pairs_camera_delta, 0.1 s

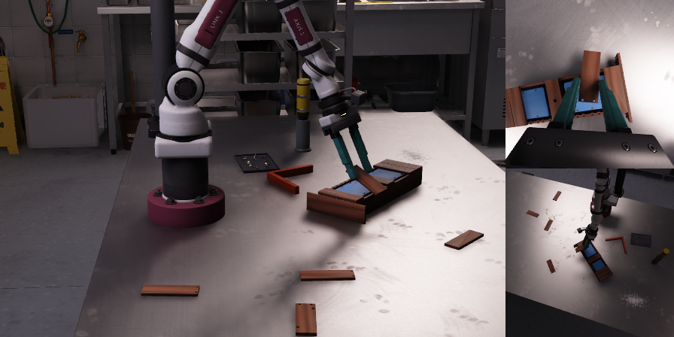R 235 4 1726, 38 92 7, -80 36 -49, 32. Camera 621, -1 -95 -30

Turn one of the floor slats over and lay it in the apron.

position x=-7 y=-1 z=+19 rotation rx=-10.7 ry=-5.8 rz=-4.4 grip=-3
